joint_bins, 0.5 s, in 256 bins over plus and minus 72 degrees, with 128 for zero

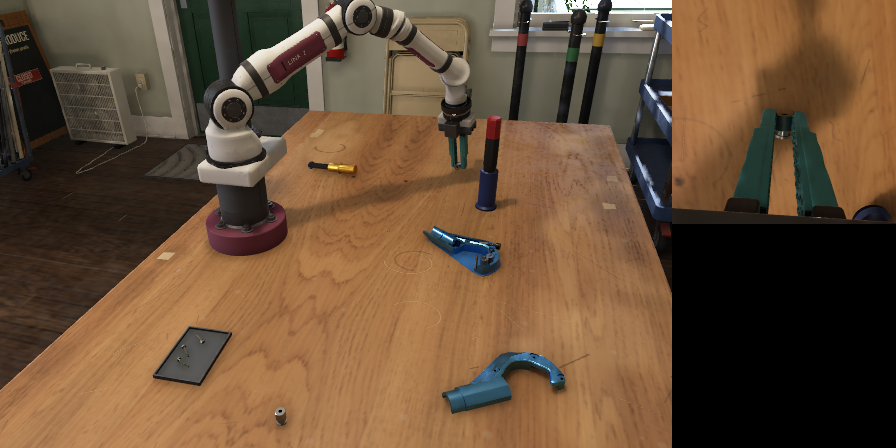R joints -41 58 70 -2 48 127, 404 388 40, 8 22 -97, 96 -28 2, 14. Camera 508 -885 581, -29 82 -49, 95 30 -5

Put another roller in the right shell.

131 116 155 141 120 83 0
